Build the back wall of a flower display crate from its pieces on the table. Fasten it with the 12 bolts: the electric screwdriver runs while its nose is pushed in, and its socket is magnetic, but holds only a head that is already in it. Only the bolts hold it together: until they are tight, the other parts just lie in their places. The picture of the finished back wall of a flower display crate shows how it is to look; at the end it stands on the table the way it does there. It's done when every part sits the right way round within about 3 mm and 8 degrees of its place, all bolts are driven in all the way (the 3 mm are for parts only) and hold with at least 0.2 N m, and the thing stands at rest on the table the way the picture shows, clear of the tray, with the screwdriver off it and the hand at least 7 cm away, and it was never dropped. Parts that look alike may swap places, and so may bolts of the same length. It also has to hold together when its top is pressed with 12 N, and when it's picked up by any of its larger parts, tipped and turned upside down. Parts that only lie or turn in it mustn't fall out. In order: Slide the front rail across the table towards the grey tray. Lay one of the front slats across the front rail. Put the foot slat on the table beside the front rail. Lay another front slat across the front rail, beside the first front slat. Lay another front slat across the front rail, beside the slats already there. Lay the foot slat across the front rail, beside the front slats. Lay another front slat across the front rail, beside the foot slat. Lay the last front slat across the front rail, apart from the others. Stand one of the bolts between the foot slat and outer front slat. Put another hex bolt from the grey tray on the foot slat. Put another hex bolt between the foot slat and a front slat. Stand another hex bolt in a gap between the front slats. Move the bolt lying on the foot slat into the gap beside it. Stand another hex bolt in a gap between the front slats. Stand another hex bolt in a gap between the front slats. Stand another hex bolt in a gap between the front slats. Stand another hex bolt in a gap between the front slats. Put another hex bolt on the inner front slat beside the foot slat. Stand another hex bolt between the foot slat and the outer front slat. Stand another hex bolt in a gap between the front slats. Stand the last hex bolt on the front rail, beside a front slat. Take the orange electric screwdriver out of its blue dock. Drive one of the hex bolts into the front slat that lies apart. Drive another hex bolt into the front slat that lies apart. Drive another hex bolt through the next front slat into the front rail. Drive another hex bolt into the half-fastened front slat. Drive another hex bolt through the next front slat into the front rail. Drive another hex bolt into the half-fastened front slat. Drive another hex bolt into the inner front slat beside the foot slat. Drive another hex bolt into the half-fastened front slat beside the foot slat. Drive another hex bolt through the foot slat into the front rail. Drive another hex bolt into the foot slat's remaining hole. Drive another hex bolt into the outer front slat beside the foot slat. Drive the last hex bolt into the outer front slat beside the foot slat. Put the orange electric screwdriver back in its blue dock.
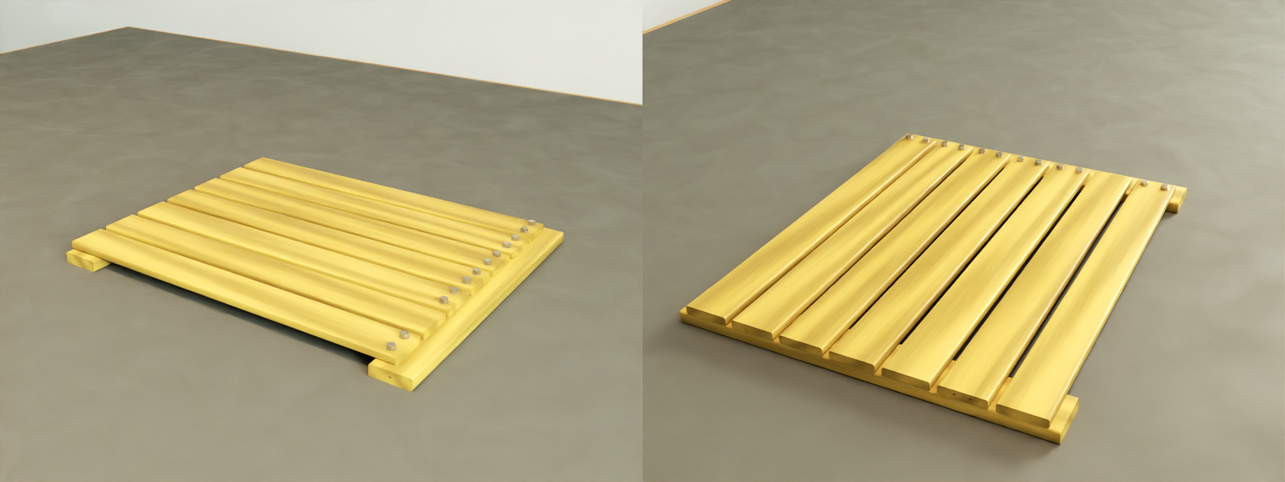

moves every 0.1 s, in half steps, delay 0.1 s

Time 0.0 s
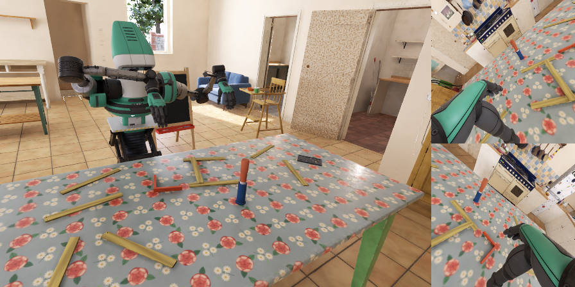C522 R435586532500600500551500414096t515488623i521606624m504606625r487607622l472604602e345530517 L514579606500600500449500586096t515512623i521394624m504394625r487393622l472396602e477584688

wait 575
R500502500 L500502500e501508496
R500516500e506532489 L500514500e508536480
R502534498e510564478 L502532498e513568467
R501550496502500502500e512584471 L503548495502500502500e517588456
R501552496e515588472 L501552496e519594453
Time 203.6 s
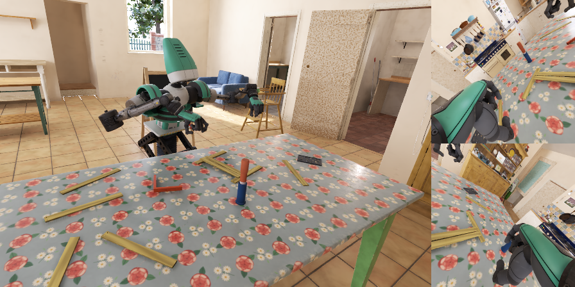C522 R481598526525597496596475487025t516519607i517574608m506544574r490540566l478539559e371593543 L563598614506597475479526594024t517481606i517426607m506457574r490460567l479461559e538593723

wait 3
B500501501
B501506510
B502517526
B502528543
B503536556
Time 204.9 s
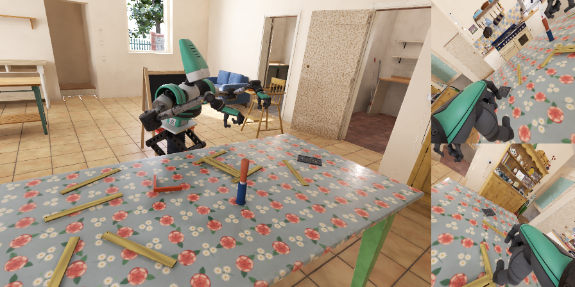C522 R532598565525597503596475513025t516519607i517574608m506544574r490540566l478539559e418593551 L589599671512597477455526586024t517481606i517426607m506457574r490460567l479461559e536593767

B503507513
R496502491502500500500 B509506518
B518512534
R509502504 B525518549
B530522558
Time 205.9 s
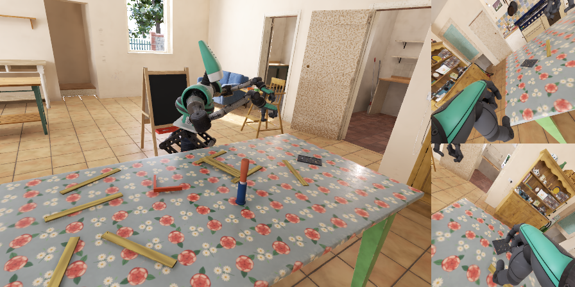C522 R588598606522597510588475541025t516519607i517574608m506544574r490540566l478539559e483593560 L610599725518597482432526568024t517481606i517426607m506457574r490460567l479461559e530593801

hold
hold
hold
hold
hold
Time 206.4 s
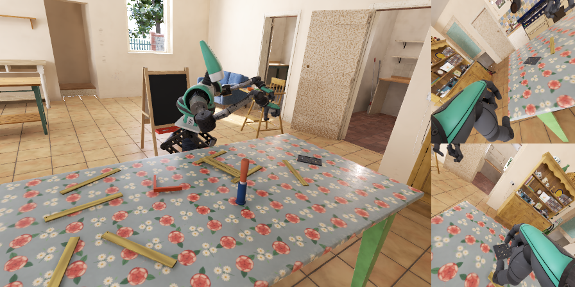C522 R591598609522597511587475543025t516519607i517574608m506544574r490540566l478539559e490593562 L610598728519597482430526567024t517481606i517426607m506457574r490460567l479461559e528593805

hold
hold
hold
hold
hold
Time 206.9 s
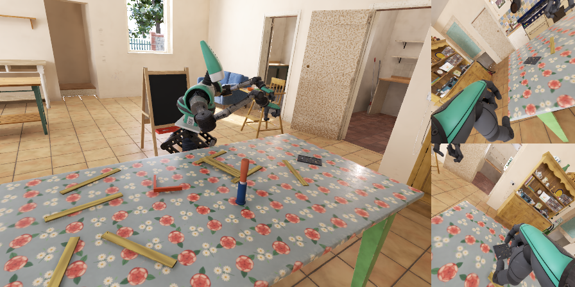C522 R591598609522597511587475543025t516519607i517574608m506544574r490540566l478539559e490593562 L610598728519597482430526567024t517481606i517426607m506457574r490460567l479461559e528593805

hold
hold
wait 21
R503504493
R507512486500502502500
R513524473499506504500
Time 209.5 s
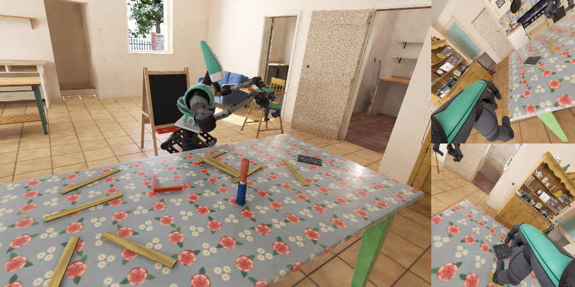C522 R592599608522597511587475543025t516519607i517574608m506544574r490540566l478539559e490593562 L610598728519597482430526567024t517481606i517426607m506457574r490460567l479461559e528593805

R520536461497508507500
R528548449497510507500
R532558438498512509500
R535564433498514509500
R537562433496514509500
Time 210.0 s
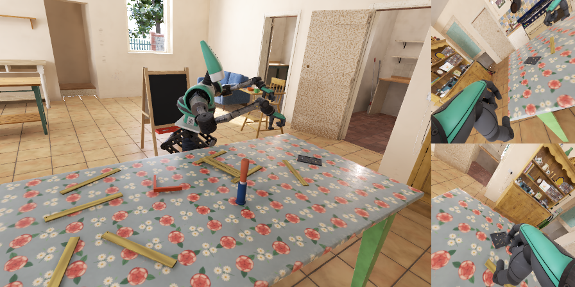C522 R598611595516598508592482535025t516519607i517574608m506544574r490540566l478539559e491595563 L610598728519597482430526567024t517481606i517426607m506457574r490460567l479461559e528593805

R539566433496512509500
R539570433496512509500
R539570431496514509500
R539566431496514509500
R539564431496514509500
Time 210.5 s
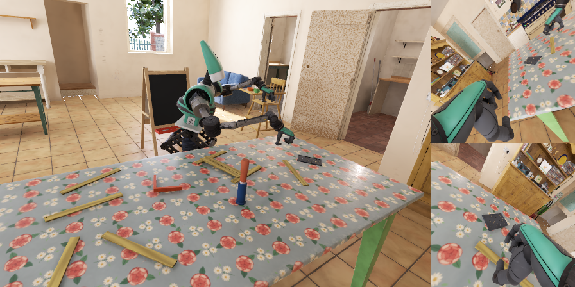C522 R608630577507600504597492524025t516519607i517574608m506544574r490540566l478539559e499601566 L610598728519597482430526567024t517481606i517426607m506457574r490460567l479461559e528593805

R539566431495514507500
R534558438495512507500
R528548447497510507500
R522532461496508503500
R515520476496506501500
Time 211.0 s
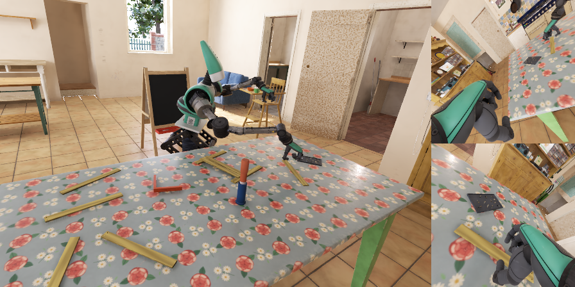C522 R617645561500600502599500514025t516519607i517574608m506544574r490540566l478539559e511604573 L610598728519597482430526567024t517481606i517426607m506457574r490460567l479461559e528593805

R506510489
hold
hold
hold
hold
hold
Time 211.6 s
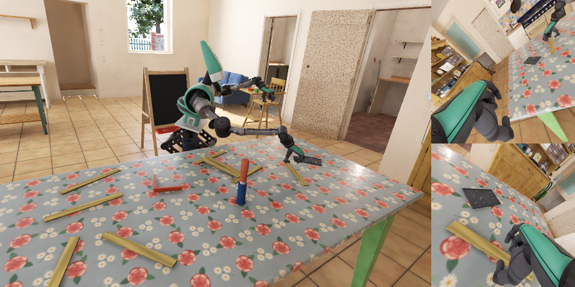C522 R618647558500600500599500512025t516519607i517574608m506544574r490540566l478539559e514604575 L610598728519597482430526567024t517481606i517426607m506457574r490460567l479461559e528593805

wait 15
R500500500
R502506502
R505516503
R507530505
R509544506500500502500
R510546508
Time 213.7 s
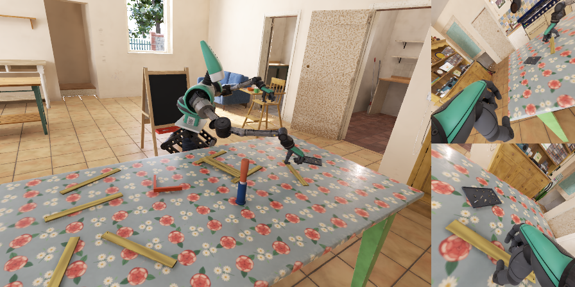C522 R619650559500600500599500512025t516519607i517574608m506544574r490540566l478539559e515605576 L610598728519597482430526567024t517481606i517426607m506457574r490460567l479461559e528593805

R509540506
R505530505
R500522502
R498514500
R498508500
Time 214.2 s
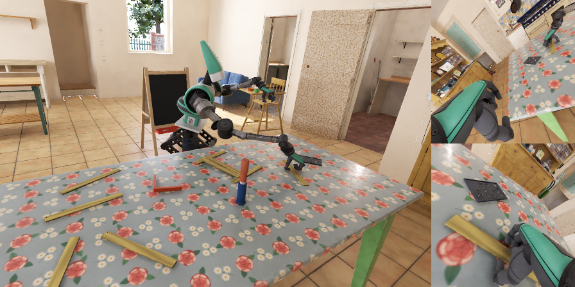C522 R621661560499600500599501513025t516519607i517574608m506544574r490540566l478539559e518608580 L610598728519597482430526567024t517481606i517426607m506457574r490460567l479461559e528593805

hold
Ri500501501
Rt500502500i500498501
Rt500504500i500496501
Rt501506500
Rt501508500i500495501
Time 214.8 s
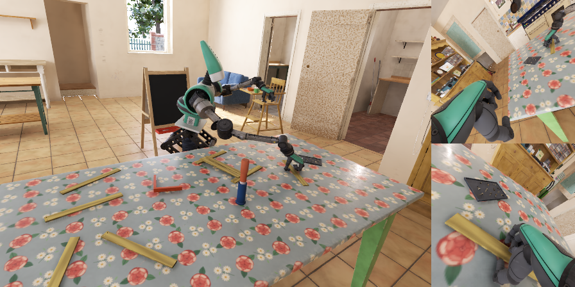C522 R621661561499600500599500512022t516521607i517573607m506544574r490540566l478539559e518608580 L610598728519597482430526567024t517481606i517426607m506457574r490460567l479461559e528593805

Rt501503500i501495501
hold
Rt499496500i500499500
Rt499500499i500498499m500500499r500500499l501500499
Rt500503498i501496498m500500497r500500497l501500497
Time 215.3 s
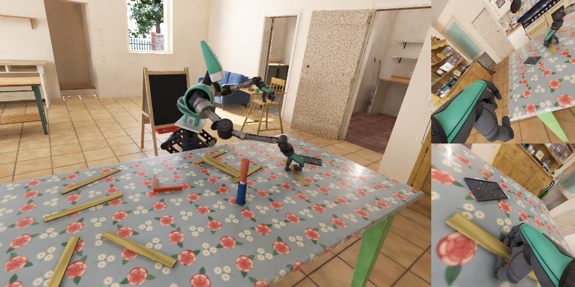C522 R621661561499600500599501512017t517524607i517568607m506544574r490540566l478539559e518608580 L610598728519597482430526567024t517481606i517426607m506457574r490460567l479461559e528593805

Ri501495498
Rt501505499i501494499m500500497r500500497l501500497
Rm500500497r500500497l500500498
Rm500500497l500500498
Rt500505498m500500497r500500497l500500498
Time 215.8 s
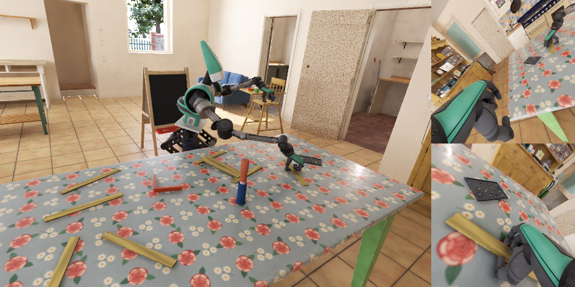C522 R621661561499600500599501512015t517526606i518567607m506544569r490540561l479539555e518608580 L610598728519597482430526567024t517481606i517426607m506457574r490460567l479461559e528593805

Ri501494498m500500497l500501498
Rm500500497r500501497l500501498
Rm500500497l500501498
Rm500500497r500501498
Rm500501498r500501499l500501499
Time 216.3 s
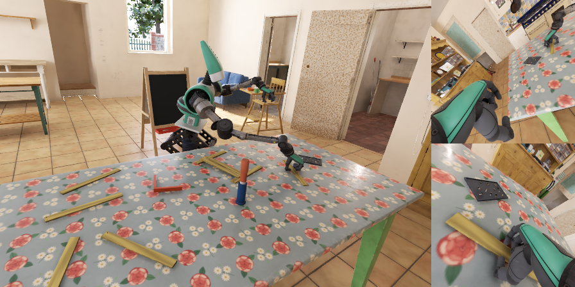C522 R621661561499600500599501512015t517526606i518567607m506544564r490541558l479540552e518608580 L610598728519597482430526567024t517481606i517426607m506457574r490460567l479461559e528593805

Rl500501499
Rr499501499
R500502500r499501499
R500498500r500501499
R500494500r500502499
R500482500
R498466502e493484487
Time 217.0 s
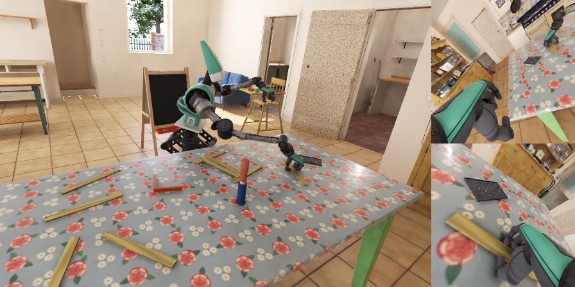C522 R621661561499600500599501513015t517526606i518567607m506545563r490542556l478541551e518608580 L610598728519597482430526567024t517481606i517426607m506457574r490460567l479461559e528593805

R494452511498496500500
R490444520500492500500
R482438532500488500500
R474434542500484500500
R469432558500478500500
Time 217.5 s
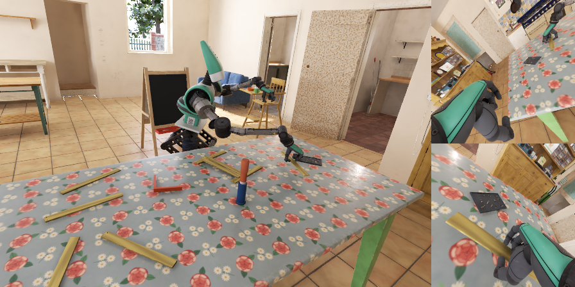C522 R618647566499600499598501519015t517526606i518567607m506545563r490543556l478542551e514605575 L610598728519597482430526567024t517481606i517426607m506457574r490460567l479461559e528593805

R465432569502476502500
R461432576502474502500
R459430576502474502500
R458432574502474502500i501493497
R460432572502474502500
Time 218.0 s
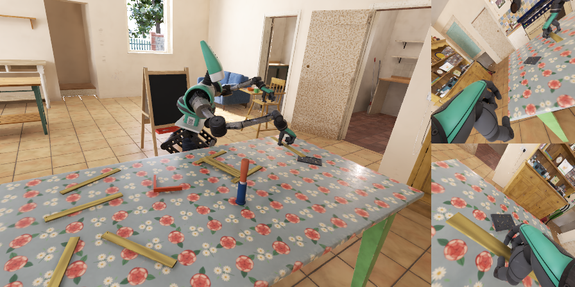C522 R608629584499600499592501540015t517526606i518567607m506545563r490543556l478542551e507602570 L610598728519597482430526567024t517481606i517426607m506457574r490460567l479461559e528593805

R462434573502474502500
R462434573502474502500e504480497
R462432573500472502500
R462430573500472502500
R463432575502474502500
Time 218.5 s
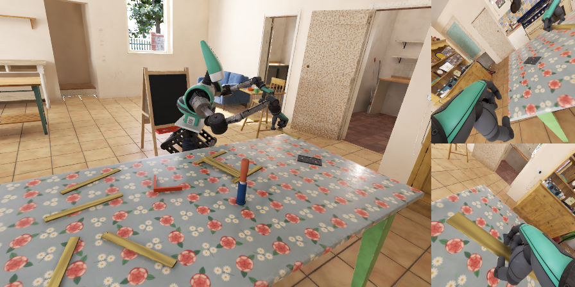C522 R598611604499600499579501561015t517526606i518567607m506545563r490543556l478542551e506597569 L610598728519597482430526567024t517481606i517426607m506457574r490460567l479461559e528593805

R467432574502476502500
R469440566502478500500
R472452553502480500500
R479466535500486502500
R486480521500492502500
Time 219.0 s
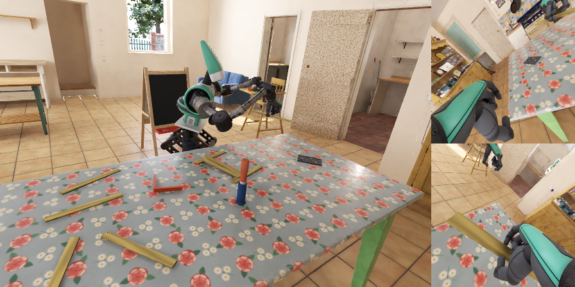C522 R590596620499600500565501576015t517526606i518567607m506545563r490543556l478542551e512594571 L610598728519597482430526567024t517481606i517426607m506457574r490460567l479461559e528593805

R494492509
hold
hold
hold
R500498500
hold
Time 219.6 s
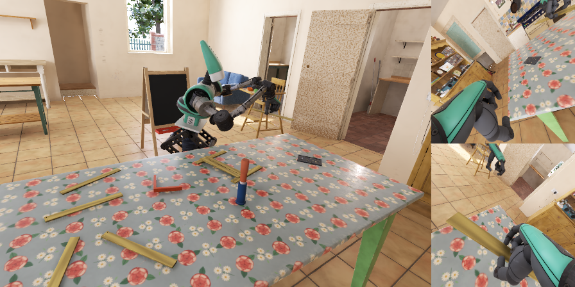C522 R588594622498600500564501577015t517526606i518567607m506545563r490543556l478542551e514593572 L610598728519597482430526567024t517481606i517426607m506457574r490460567l479461559e528593805

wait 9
Rt501504499
hold
hold
Rt500505498
Rt499505498
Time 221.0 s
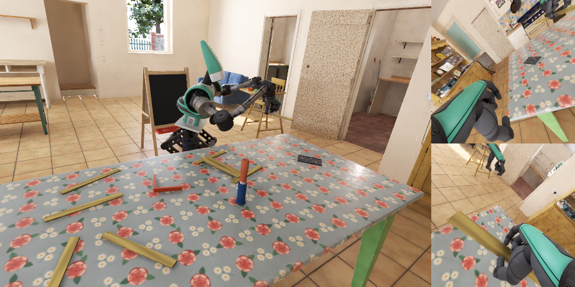C522 R588594622498600500564501577015t518526607i518567607m506545563r490543556l478542551e514593572 L610598728519597482430526567024t517481606i517426607m506457574r490460567l479461559e528593805

hold
hold
B496497492
B488492477
B478487460
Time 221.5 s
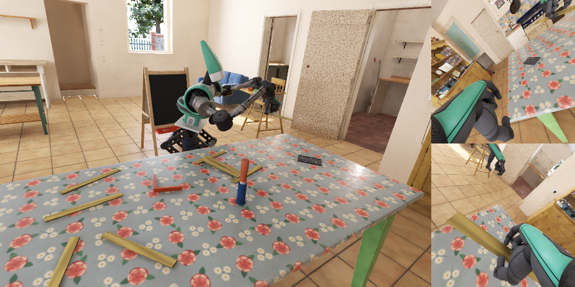C522 R587595620498600500565502576015t517526607i518567607m506545563r490543556l478542551e512593572 L611599726518597482431526568024t517481606i517426607m506457574r490460567l479461559e529593804

B470483447
B466480439
B466480437
B469483443
B475486455
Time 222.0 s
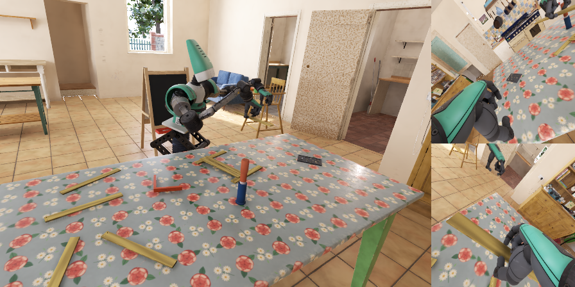C522 R550594590498600501579501561015t517526607i518567607m506545563r490543556l478542551e472593559 L595598688514597479447526581024t517481606i517426607m506457574r490460567l479461559e533593784

B485491472
B494495486
B498491484
B497480469
B495469453
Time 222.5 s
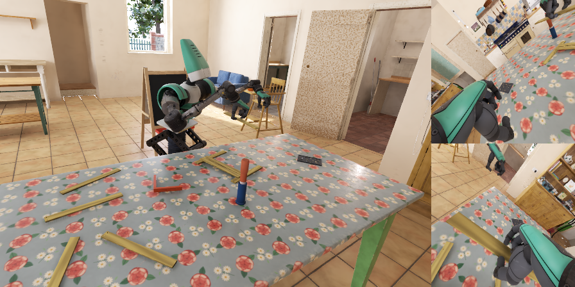C522 R535594579498600500585502553015t517526607i518567607m506545563r490543556l478542551e449593555 L589599673512597477455526585024t517481606i517426607m506457574r490460567l479461559e534593772

B493463443
B493460438
B493462439
B494468448
B496477462
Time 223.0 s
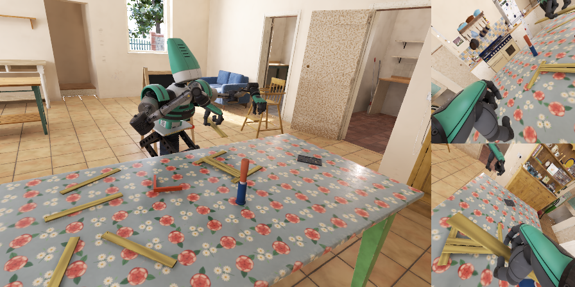C522 R496595544499600501594501534015t517526607i518567607m506545563r490543556l478542551e411593540 L569598624507597475474526593024t517481606i517426607m506457574r490460567l479461559e538593736

B498488480
hold
hold
hold
hold
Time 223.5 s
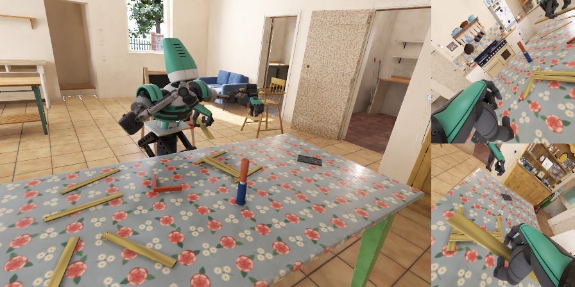C522 R487594539499600501596501529015t517526607i518567607m506545563r490543556l478542551e397593538 L564599615506597475479526594024t517481606i517426607m506457574r490460567l479461559e538593724

hold
hold
hold
hold
hold
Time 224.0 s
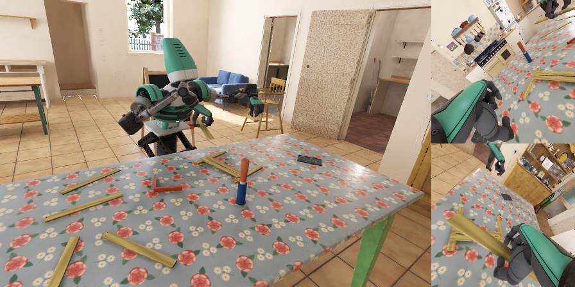C522 R487594538499600501596501529015t517526607i518567607m506545563r490543556l478542551e397593538 L564598615506597475479526594024t517481606i517426607m506457574r490460567l479461559e538593724

hold
hold
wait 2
R500498502
R506500507500504498500
R513500516501508496500
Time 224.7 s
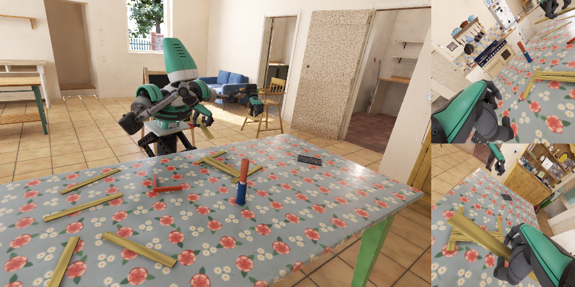C522 R487594539499600501596501529015t517526607i518567607m506545563r490543556l478542551e397593538 L564598615506597475479526594024t517481606i517426607m506457574r490460567l479461559e538593724

R526498527501516494500
R541496538502522491500
R553498550502530489500
R563498558501534487500
R566496562501536485500
